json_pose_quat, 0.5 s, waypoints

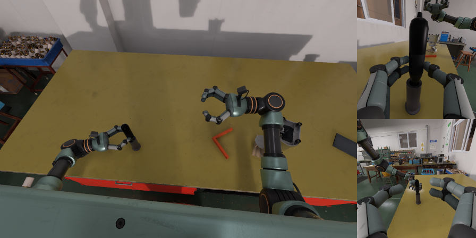R 465 -41 362, -10 100 0, 100 10 0, 48, tips 0 -33 129, 12 32 130, -12 32 131. L 428 271 147, 39 -92 0, -92 -39 1, 26, tips 0 22 145, 12 -21 146, -12 -22 146. Base. Camera 123 8 799, 54 5 -84, 10 -100 0
{"right": {"position": [0.465, -0.041, 0.362], "rotation": [0.525, -0.473, -0.523, -0.476], "gripper": 0.048, "thumb": [0.000, -0.033, 0.129], "index": [0.012, 0.032, 0.130], "middle": [-0.012, 0.032, 0.131]}, "left": {"position": [0.428, 0.271, 0.147], "rotation": [0.393, 0.591, -0.389, 0.587], "gripper": 0.026, "thumb": [0.000, 0.022, 0.145], "index": [0.012, -0.021, 0.146], "middle": [-0.012, -0.022, 0.146]}, "base": [0.000, 0.000, 0.000]}

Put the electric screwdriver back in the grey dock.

{"right": {"rotation": [0.526, -0.473, -0.523, -0.476], "gripper": 0.049}, "left": {"position": [0.428, 0.272, 0.131], "rotation": [0.392, 0.592, -0.390, 0.586], "gripper": 0.011, "thumb": [0.000, -0.001, 0.135], "index": [0.012, -0.002, 0.138], "middle": [-0.012, -0.005, 0.140]}}
